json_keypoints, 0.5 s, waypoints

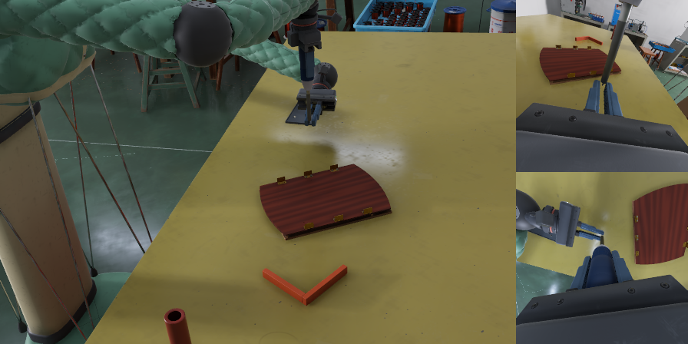R 699 281 1022, 0 1 -100, 55 -84 -1, 36. L 699 293 859, 0 -97 -23, -100 0 0, 9. Camera 1040 -1172 1655, -28 80 -54, 96 28 -9
{"right": {"points": [698.5, 279.8, 1142.2, 683.9, 304.2, 1022.4, 714.2, 257.7, 1022.1]}, "left": {"points": [699.4, 409.7, 886.2, 684.6, 292.9, 858.7, 713.9, 292.8, 858.7]}}

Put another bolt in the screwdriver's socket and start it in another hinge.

{"right": {"points": [695.1, 253.9, 1144.0, 691.0, 264.8, 1024.1, 699.9, 246.9, 1023.9]}, "left": {"points": [696.8, 423.8, 890.3, 680.9, 308.7, 856.9, 710.5, 307.8, 859.1]}}
